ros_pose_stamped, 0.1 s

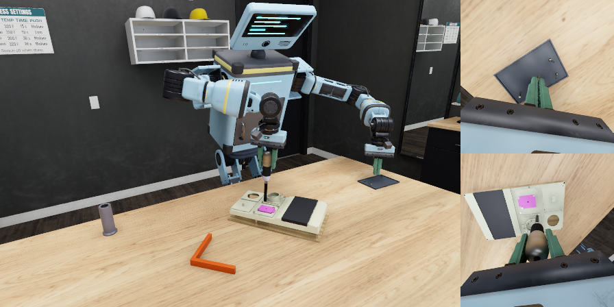R 467 -223 960, -11 1 -99, -75 -66 7, 34. L 492 347 808, 9 -12 -99, -75 -66 1, 2. Base. Camera 1203 -731 1294, -85 42 -31, 46 89 -5
right_pose: {position: {x: 0.4666, y: -0.2230, z: 0.9599}, orientation: {x: 0.910, y: -0.411, z: -0.050, w: 0.018}}
right_gripper: {position: 0.0343}
left_pose: {position: {x: 0.4917, y: 0.3469, z: 0.8080}, orientation: {x: 0.908, y: -0.411, z: 0.067, w: 0.035}}
left_gripper: {position: 0.0016}
base: {forward: 0.0000, left: 0.0000, turn_left: 0.000}

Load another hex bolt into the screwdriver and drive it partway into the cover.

right_pose: {position: {x: 0.4850, y: -0.2245, z: 0.9571}, orientation: {x: 0.906, y: -0.409, z: -0.101, w: 0.038}}
right_gripper: {position: 0.0000}
left_pose: {position: {x: 0.4897, y: 0.2974, z: 0.8170}, orientation: {x: 0.897, y: -0.415, z: 0.133, w: 0.076}}
left_gripper: {position: 0.0000}
base: {forward: 0.0000, left: -0.0001, turn_left: 0.000}
